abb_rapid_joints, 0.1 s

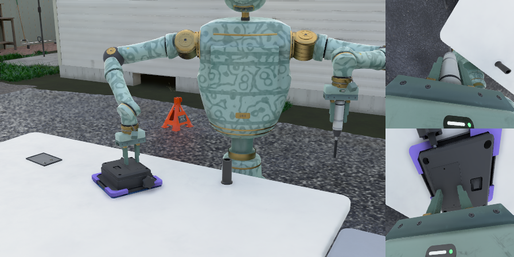R joints 32 83 -69 111 84 -65 13, 289 -439 92, -1 0 -100, 63 -78 -1, 36. L joints 64 77 -60 128 123 -116 88, 346 341 302, 0 0 -100, 0 -100 0, 34. Torso joints 407. Base. Camera 1952 6 742, -95 -11 -29, -12 99 -1
T_ROB_R: MoveAbsJ [32.2,83.1,-69.4,111.2,84.0,-65.0,12.8], vmax, fine, tool0;
T_ROB_R: g_MoveTo 36.2;
T_ROB_L: MoveAbsJ [63.9,76.8,-60.0,128.1,123.5,-115.8,88.0], vmax, fine, tool0;
T_ROB_L: g_MoveTo 33.9;
Set_torso [406.6];
Set_base [0.0,0.0,0.0];

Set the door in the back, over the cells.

T_ROB_R: MoveAbsJ [32.3,83.0,-69.4,111.3,83.8,-65.3,13.2], vmax, fine, tool0;
T_ROB_L: MoveAbsJ [64.0,76.8,-60.0,128.2,123.7,-115.9,88.1], vmax, fine, tool0;
T_ROB_L: g_MoveTo 0.0;
